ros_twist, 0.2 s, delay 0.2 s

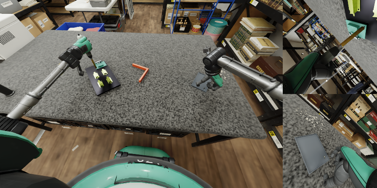R 531 -318 42, -1 18 -98, 0 -98 -18, 39, tips 15 10 115, 15 84 117, 6 43 74, -10 41 66, -21 39 60. L 683 442 191, 70 71 -6, -70 70 12, 0, tips 34 -64 103, 20 -40 66, 5 -39 66, -9 -35 61, -22 -33 58. Base. Camera 137 8 509, 55 7 -83, 10 -99 -1

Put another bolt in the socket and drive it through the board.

right_twist: {linear: {x: 0.000, y: 0.000, z: 0.000}, angular: {x: 0.00, y: 0.00, z: 0.00}}
right_gripper: {position: 0.039}
right_thumb: {thumb_x: 0.000, thumb_y: 0.000, thumb_z: 0.000}
right_index: {index_x: 0.000, index_y: 0.000, index_z: 0.000}
right_middle: {middle_x: 0.000, middle_y: 0.000, middle_z: 0.000}
right_ring: {ring_x: 0.000, ring_y: 0.000, ring_z: 0.000}
right_little: {little_x: 0.000, little_y: 0.000, little_z: 0.000}
left_twist: {linear: {x: 0.002, y: 0.003, z: -0.013}, angular: {x: 0.00, y: 0.00, z: 0.00}}
left_gripper: {position: 0.000}
left_thumb: {thumb_x: 0.000, thumb_y: 0.000, thumb_z: 0.000}
left_index: {index_x: 0.000, index_y: 0.000, index_z: 0.000}
left_middle: {middle_x: 0.000, middle_y: 0.000, middle_z: 0.000}
left_ring: {ring_x: 0.000, ring_y: 0.000, ring_z: 0.000}
left_little: {little_x: 0.000, little_y: 0.000, little_z: 0.000}
cmd_vel: {linear: {x: 0.000, y: 0.000}, angular: {z: 0.00}}
